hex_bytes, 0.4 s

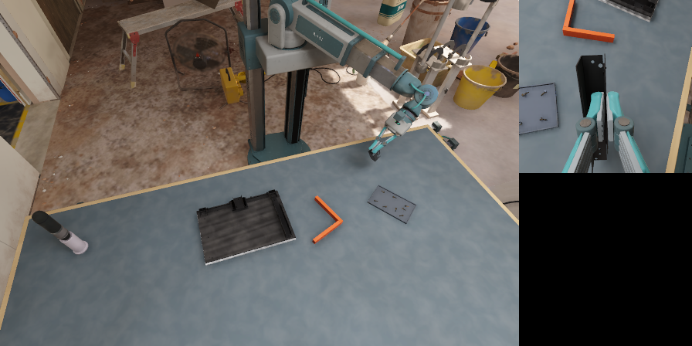R 387 753 681, -65 64 -42, -65 -17 74, 2. Base. Camera 909, -2 79 61, 100 3 0

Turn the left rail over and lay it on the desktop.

9E285F9E17E9719D3CFED800800800
